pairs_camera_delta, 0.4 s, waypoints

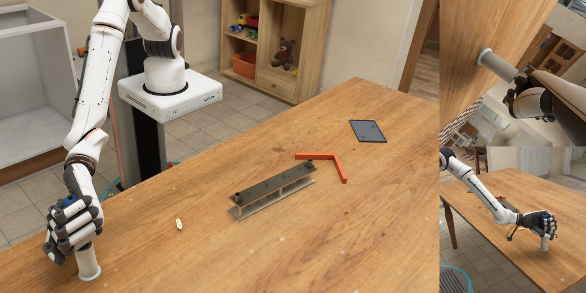R -345 205 742, -54 57 -62, 84 42 -34, 0, tips 49 92 145, 29 60 90, 8 56 92, -14 51 85, -31 49 81. Base. Camera 717, 1 -84 -55

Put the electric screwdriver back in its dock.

position x=+0 y=+7 z=+3 rotation rx=+0.4 ry=+0.2 rz=-0.3 thumb thumb_x=+0 thumb_y=+0 thumb_z=+0 index index_x=+1 index_y=+2 index_z=-3 middle middle_x=-1 middle_y=+10 middle_z=-6 ring ring_x=-1 ring_y=+9 ring_z=-6 little little_x=+0 little_y=+7 little_z=-9 | base forward=+0 left=+0 turn_left=+0.0
